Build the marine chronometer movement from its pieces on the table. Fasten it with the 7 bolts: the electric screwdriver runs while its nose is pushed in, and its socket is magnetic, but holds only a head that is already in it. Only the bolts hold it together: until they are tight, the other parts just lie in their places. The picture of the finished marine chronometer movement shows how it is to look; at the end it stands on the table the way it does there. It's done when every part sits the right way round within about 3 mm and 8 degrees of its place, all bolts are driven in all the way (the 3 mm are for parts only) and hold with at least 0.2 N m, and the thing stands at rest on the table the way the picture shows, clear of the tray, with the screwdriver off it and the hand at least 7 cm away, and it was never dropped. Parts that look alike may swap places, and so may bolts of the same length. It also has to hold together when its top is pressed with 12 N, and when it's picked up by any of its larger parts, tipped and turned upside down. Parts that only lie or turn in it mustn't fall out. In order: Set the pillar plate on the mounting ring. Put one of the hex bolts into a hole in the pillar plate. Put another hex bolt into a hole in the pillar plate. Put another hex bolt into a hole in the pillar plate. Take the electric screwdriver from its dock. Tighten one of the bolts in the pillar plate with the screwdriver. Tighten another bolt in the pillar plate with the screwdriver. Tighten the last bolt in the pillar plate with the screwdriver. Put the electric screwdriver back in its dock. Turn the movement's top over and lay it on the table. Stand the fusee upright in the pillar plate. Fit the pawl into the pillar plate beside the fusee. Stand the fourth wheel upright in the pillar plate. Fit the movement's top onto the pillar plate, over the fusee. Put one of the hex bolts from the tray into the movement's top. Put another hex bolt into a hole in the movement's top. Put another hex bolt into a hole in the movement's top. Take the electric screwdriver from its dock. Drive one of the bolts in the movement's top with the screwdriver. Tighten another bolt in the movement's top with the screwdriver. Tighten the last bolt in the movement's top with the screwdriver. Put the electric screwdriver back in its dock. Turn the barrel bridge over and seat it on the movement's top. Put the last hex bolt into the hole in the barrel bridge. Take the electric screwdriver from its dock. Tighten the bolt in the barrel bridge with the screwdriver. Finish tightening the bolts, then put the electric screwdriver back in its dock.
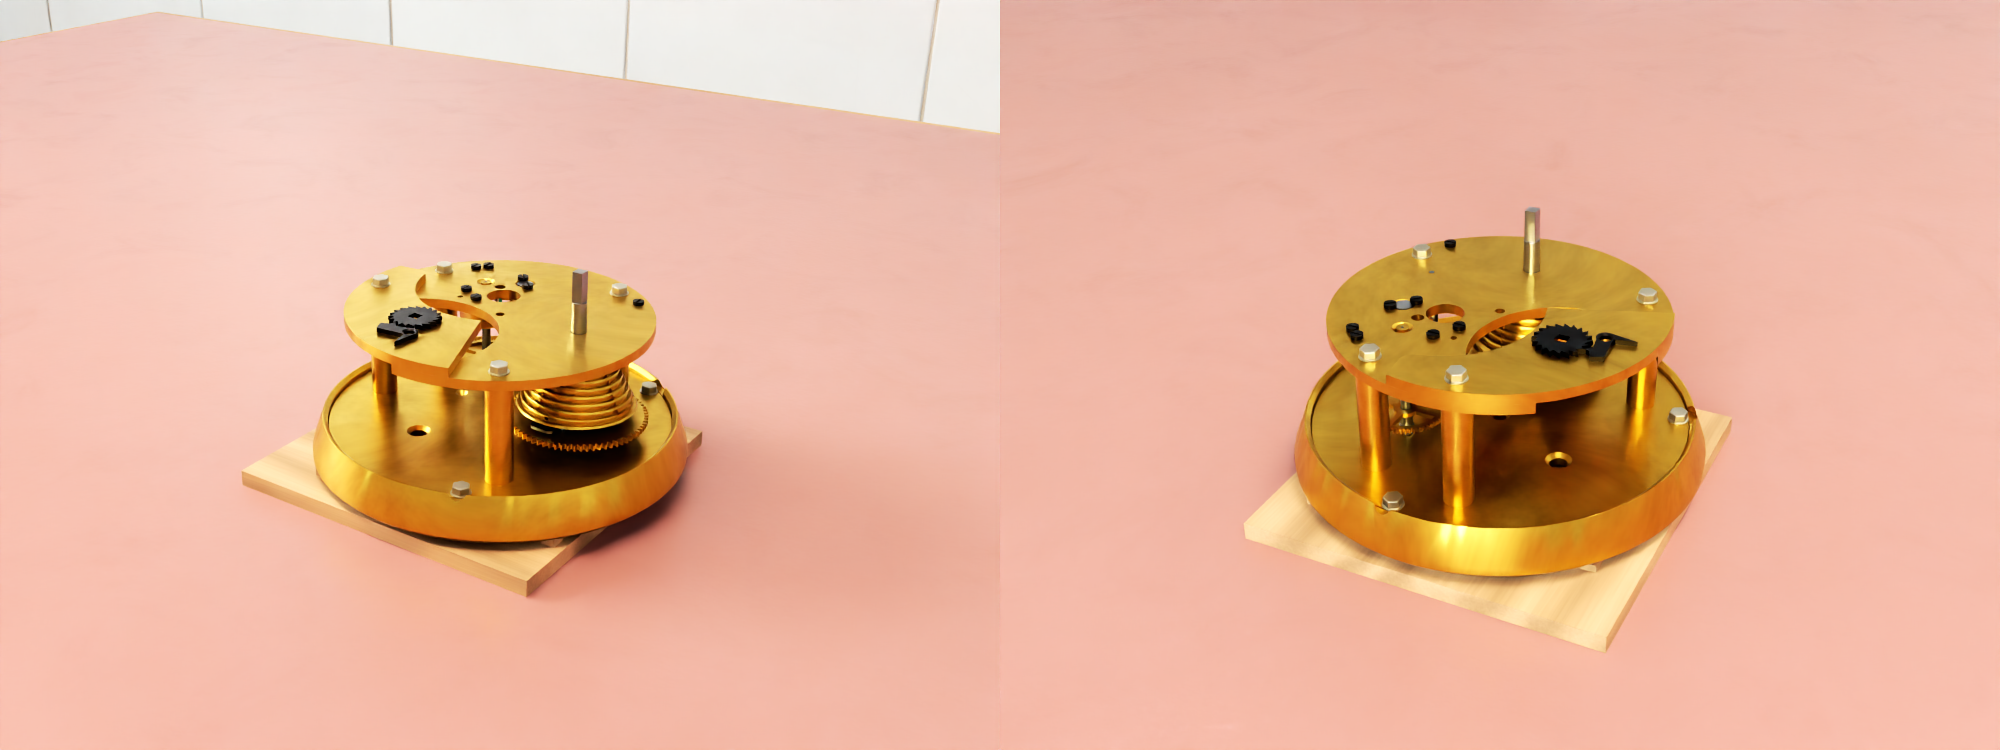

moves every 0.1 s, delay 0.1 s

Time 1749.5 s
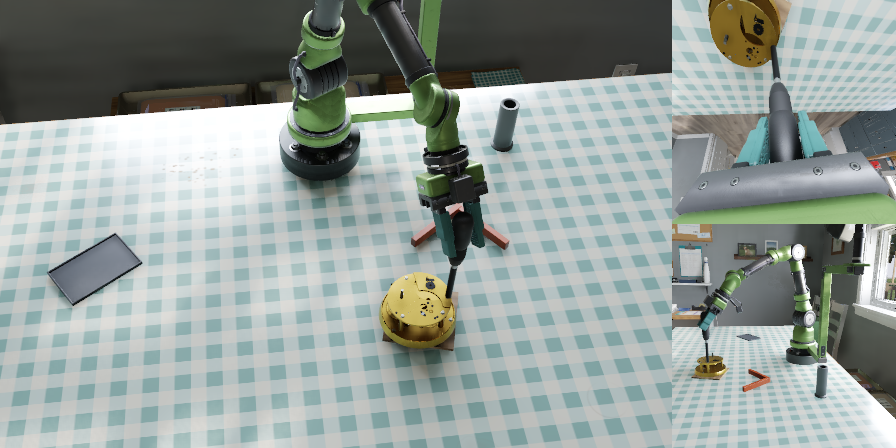C550 R550750447523582447592500539039e500674540

R500504501
R500505501
R500506501
R500506501
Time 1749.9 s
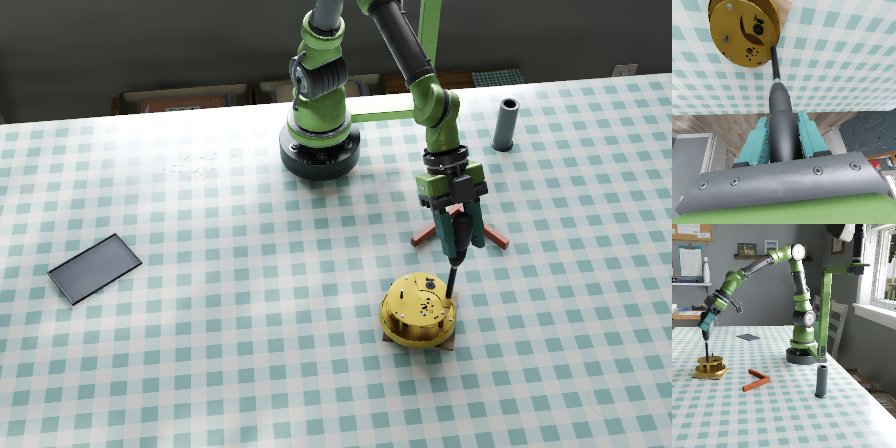C550 R550750447523581447592500540039e500674540

R499506501
R500506501
hold
hold
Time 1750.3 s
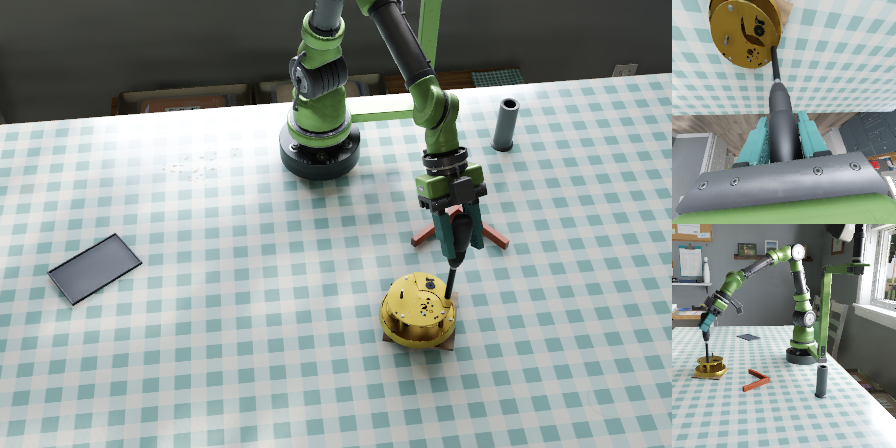C550 R550751447523582447592501540039e500674540

hold
hold
hold
hold
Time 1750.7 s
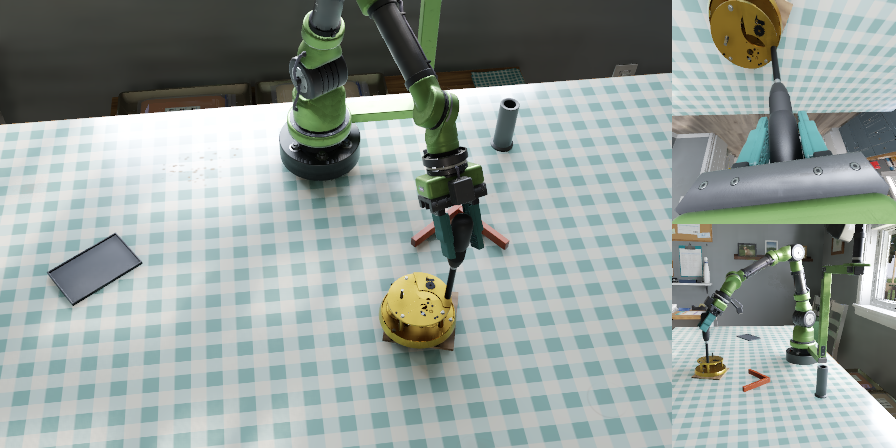C550 R549751447523582447592501540039e500674540

hold
hold
hold
hold
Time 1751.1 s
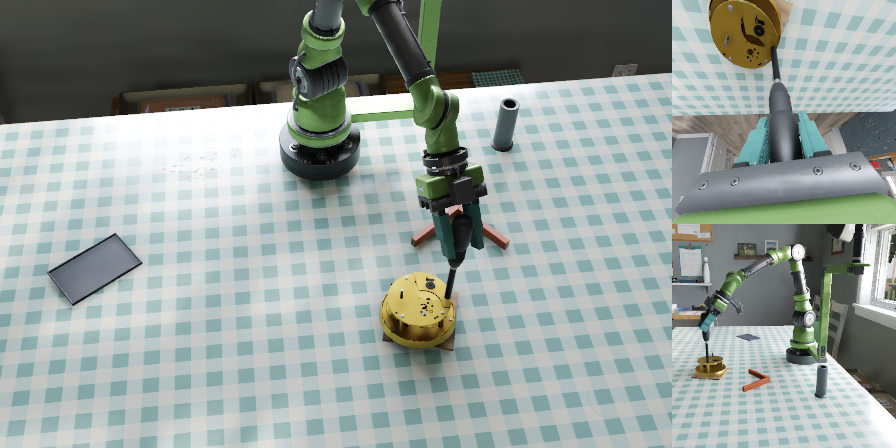C550 R549751447522582447592501540039e500674540

hold
hold
hold
hold
